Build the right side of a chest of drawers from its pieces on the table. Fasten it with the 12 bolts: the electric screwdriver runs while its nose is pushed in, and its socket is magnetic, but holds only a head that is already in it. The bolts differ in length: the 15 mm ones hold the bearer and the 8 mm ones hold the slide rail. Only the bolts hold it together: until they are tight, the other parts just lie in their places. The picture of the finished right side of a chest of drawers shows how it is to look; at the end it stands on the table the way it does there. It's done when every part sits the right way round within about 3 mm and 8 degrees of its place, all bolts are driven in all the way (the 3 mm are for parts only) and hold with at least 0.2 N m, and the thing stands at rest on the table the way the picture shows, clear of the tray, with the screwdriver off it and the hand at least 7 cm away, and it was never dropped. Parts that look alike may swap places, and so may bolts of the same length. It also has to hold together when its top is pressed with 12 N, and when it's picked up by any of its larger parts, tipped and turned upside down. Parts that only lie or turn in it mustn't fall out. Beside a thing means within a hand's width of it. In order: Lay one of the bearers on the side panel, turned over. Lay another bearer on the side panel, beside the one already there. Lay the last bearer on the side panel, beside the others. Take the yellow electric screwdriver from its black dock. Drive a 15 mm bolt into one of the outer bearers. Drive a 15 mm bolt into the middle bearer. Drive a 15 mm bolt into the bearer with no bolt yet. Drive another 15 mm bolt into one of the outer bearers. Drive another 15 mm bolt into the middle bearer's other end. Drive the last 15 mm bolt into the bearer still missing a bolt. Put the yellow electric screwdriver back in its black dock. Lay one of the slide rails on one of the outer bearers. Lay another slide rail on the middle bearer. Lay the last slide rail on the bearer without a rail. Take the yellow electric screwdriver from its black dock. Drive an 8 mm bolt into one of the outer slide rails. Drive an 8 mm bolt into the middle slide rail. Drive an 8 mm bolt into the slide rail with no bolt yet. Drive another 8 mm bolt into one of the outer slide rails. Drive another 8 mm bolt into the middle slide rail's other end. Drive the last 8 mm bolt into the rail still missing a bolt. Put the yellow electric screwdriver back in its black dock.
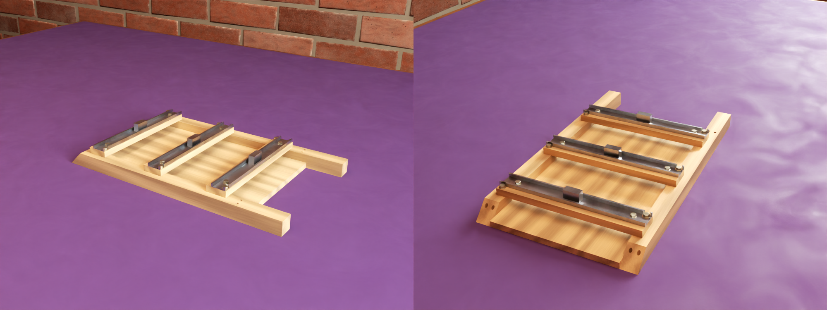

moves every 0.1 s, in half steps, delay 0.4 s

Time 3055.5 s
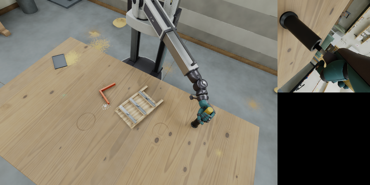C557 R608697330447513416584523451000t536564602i519532573m506528574r492526568l480528567e600674406

R496510500
R498510498r501501490
R500510498
R500510500t498502500
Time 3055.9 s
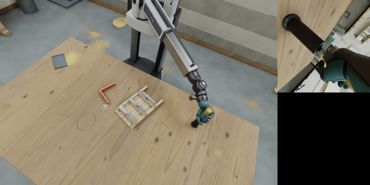C557 R607699330447513416584523451000t536564602i519532573m506529574r492526568l480528567e599676406

R498510502r500501490l503501486
R498510500
R498510500
R498510500
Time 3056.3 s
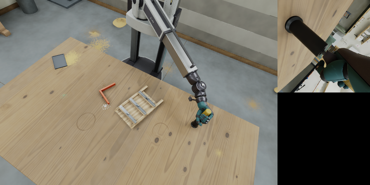C557 R608701330447513416584523451000t536564602i519532573m506529574r492526568l480528567e600678406

R496508500
R496510498i501498494m500499500
R494512498l502501487
R496496500
